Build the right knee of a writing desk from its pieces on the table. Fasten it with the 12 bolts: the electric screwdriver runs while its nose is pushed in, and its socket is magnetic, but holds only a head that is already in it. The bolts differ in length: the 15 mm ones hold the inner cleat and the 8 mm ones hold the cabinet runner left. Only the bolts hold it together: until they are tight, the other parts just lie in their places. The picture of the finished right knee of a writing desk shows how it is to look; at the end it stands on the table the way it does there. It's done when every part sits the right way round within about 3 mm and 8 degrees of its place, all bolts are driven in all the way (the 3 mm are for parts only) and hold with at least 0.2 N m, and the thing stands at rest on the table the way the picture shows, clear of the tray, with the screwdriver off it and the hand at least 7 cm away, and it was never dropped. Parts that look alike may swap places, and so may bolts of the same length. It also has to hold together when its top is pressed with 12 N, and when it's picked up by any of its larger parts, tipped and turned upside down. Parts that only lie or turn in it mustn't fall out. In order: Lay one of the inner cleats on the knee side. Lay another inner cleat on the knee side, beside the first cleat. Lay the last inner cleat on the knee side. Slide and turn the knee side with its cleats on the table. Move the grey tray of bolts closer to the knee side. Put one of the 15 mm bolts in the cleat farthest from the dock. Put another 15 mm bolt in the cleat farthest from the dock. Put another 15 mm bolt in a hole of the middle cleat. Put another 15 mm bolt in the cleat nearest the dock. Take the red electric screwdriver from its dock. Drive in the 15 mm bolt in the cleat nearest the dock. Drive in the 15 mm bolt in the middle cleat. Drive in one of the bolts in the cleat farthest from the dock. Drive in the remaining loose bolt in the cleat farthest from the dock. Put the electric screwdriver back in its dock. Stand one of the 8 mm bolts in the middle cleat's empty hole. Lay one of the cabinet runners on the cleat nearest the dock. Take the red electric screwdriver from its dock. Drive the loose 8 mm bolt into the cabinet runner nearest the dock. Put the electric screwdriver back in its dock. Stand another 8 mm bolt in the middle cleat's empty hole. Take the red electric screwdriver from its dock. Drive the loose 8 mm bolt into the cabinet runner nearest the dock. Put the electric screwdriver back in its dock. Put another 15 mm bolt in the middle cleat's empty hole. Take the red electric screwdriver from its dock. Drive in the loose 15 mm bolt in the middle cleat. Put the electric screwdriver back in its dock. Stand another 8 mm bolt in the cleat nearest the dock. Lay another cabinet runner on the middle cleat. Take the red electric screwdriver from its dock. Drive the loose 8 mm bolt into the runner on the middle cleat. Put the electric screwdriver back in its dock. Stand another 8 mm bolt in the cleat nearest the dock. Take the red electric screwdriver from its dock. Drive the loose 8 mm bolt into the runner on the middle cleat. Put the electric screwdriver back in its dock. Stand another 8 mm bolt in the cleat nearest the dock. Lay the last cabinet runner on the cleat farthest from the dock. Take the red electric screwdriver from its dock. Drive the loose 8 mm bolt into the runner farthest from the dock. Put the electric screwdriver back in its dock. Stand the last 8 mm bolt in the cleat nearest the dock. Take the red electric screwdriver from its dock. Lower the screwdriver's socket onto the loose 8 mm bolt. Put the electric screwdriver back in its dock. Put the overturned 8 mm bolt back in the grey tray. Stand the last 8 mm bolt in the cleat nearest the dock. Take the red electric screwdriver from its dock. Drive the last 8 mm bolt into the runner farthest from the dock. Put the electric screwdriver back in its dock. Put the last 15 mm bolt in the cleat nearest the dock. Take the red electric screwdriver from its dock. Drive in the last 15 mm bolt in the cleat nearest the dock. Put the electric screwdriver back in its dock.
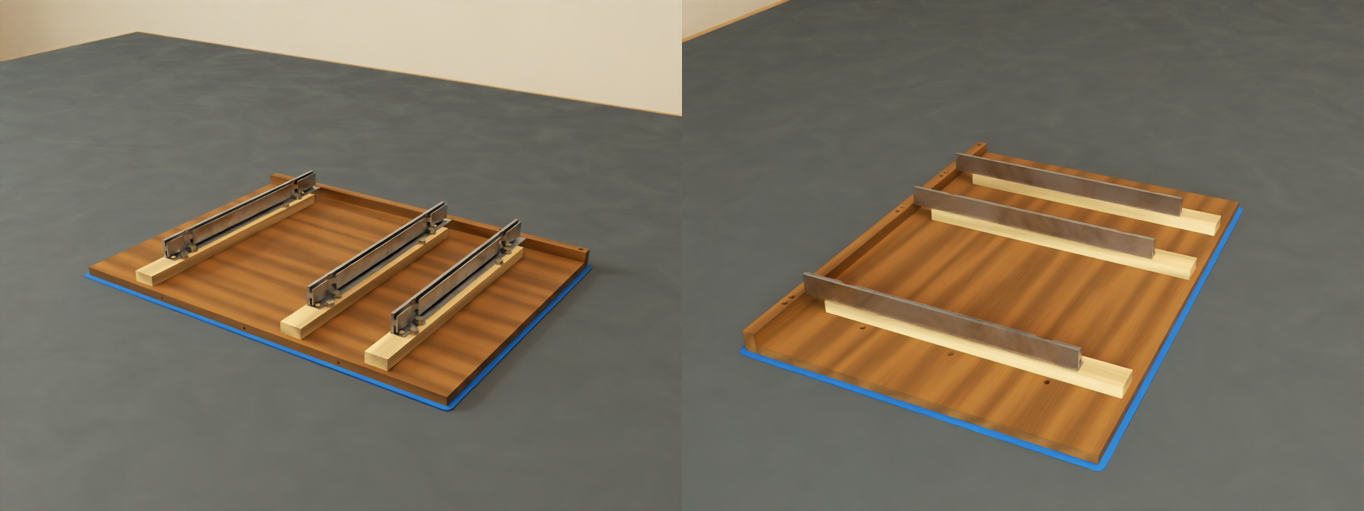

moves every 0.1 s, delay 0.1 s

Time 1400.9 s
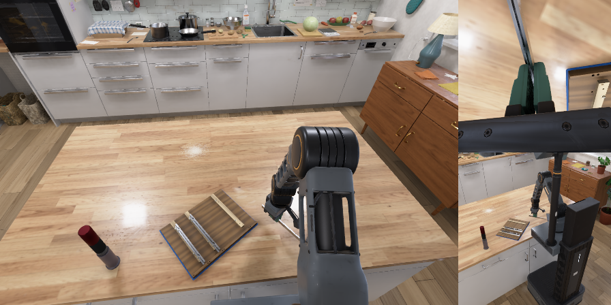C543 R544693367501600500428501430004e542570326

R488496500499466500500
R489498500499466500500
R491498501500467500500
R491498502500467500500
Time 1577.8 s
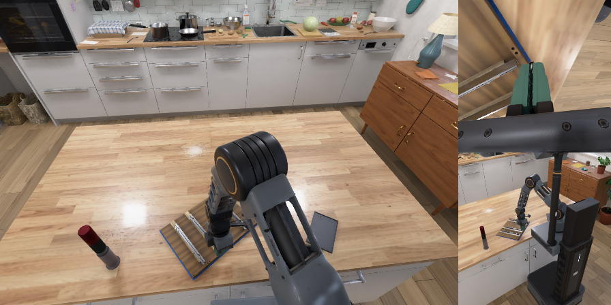C543 R495694335500597476543478412002e511568317

R546503506487519509500
R545504507489520512500
R545504510492521514500
R545503511494521516500
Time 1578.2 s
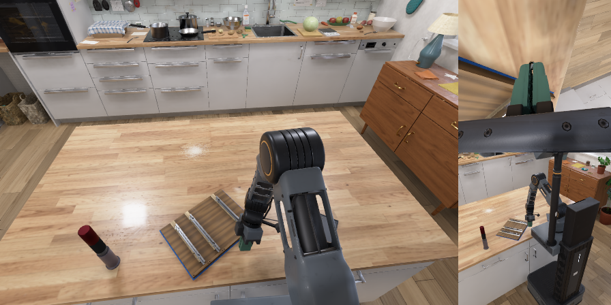C543 R516695338478589461520465408002e531572327

R545502512497521518500
R546499514501522518500
R547497514504522517500
R549498513507521517500
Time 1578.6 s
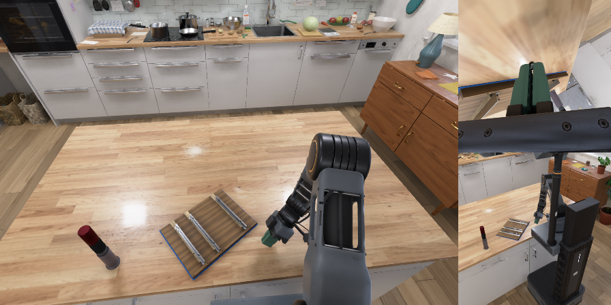C543 R535696343444577470499464407002e556578329

R549500513509520516500
R549500514512519513500
R548500514514517510500
R549500514515516508500
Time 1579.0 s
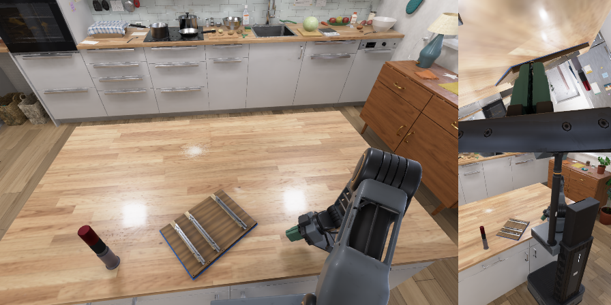C543 R557695349422563500478474406002e579585323

R549501514515515506500
R547500514515513503500
R543499512513511500500
R532499508508507499500
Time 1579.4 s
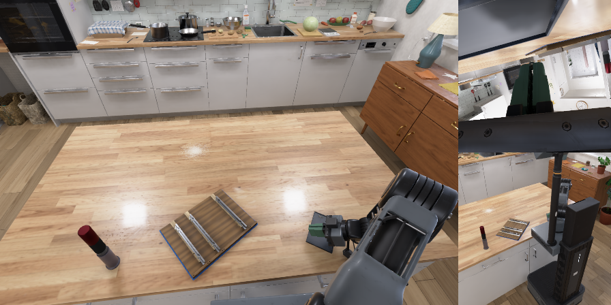C543 R578695356420551531459492409002e593593315

R520499504504503499500
R509500503
hold
hold
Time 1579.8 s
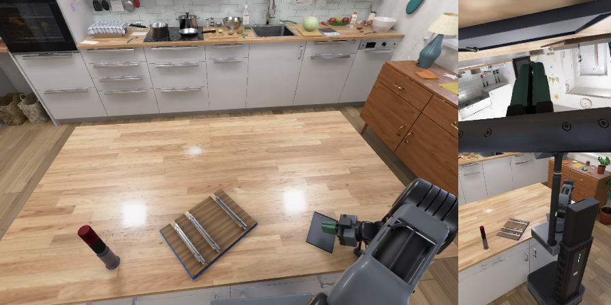C543 R588695358423549541453500412002e597595312

hold
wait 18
R500502500
R500507500
R500511500
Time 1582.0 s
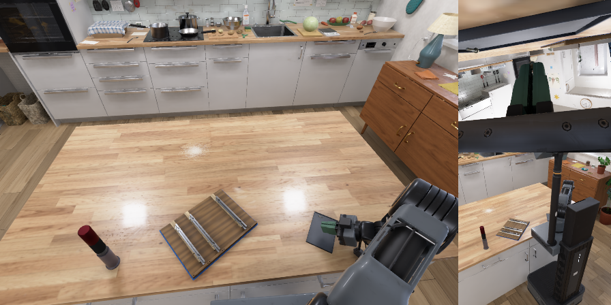C543 R588695358423550541453500412002e597596312

R500512500
R501510500
R501507500
R500505500
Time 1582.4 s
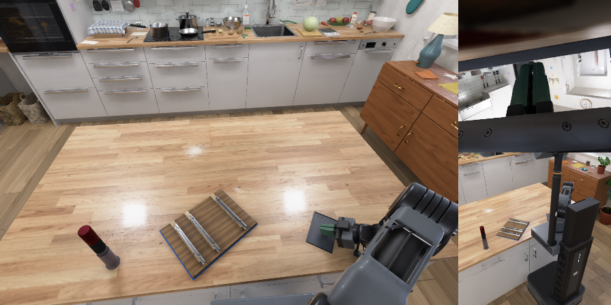C543 R588700358423549541453500412002e598600313

R500503500
hold
hold
hold
hold
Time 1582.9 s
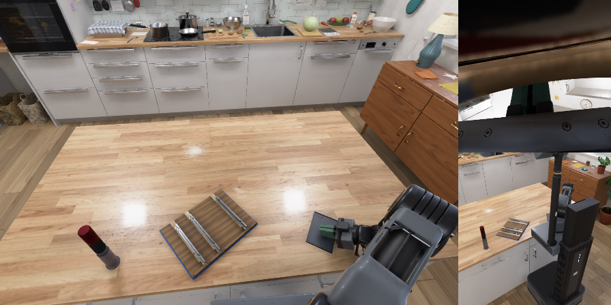C543 R588701358423550541453500412002e598601313

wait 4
R500500500500500500515
R500500500500500500512
hold
hold
hold
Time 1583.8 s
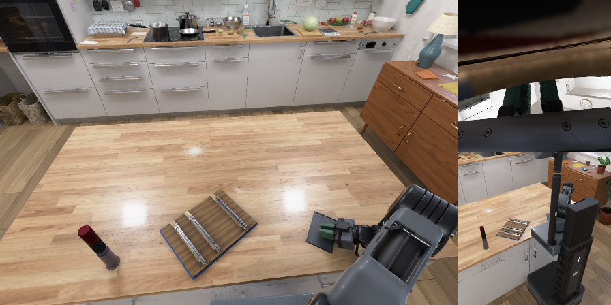C543 R588701358423550541453500412014e598601313

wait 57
R500499501
R501492501
R501485503501499499508
R501484507502493495500
R500487511503486490500
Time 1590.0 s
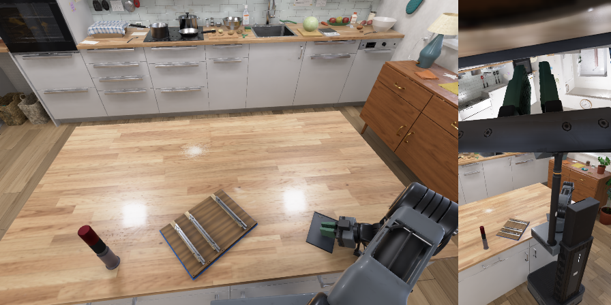C543 R589698359423550541454501411014e597598313

R500493511504481485500
R501497508506478482500
R502499507506476481500
R502500507506476481500
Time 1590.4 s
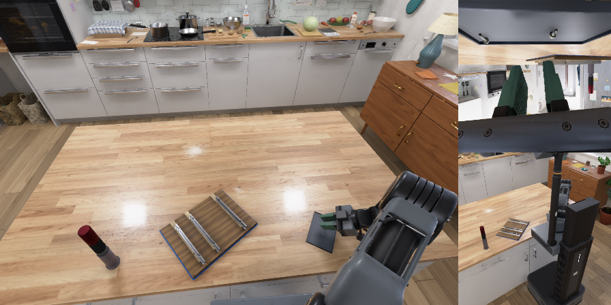C543 R589695363426563524480514403022e592593317

R502500506505476481500
R503499506505476481500
R504500507506476481500
R504500508506476480500
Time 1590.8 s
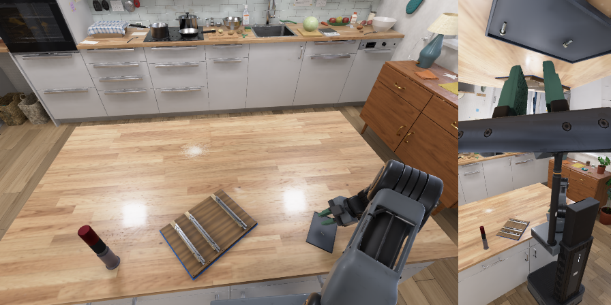C543 R590694366442581506521522405022e585589321

R503500507506476480500
R504500507506476481500
R504499508505476481500
R504498509505476481500
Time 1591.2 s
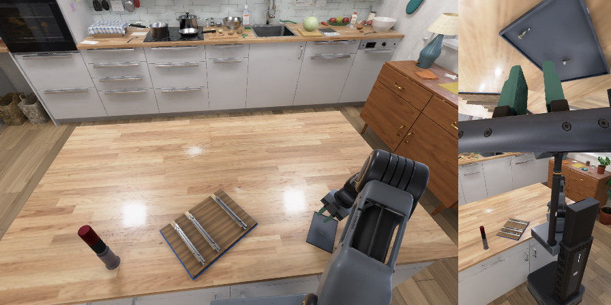C543 R592695369468595498560519422022e578584323

R503497510506477482500
R503497511505480484500
R503497512503487489500
R503498510501494495500
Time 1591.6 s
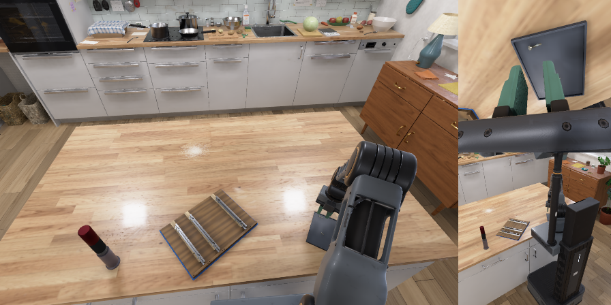C543 R593694373495600499586504448022e571579325

R502499506
hold
hold
hold
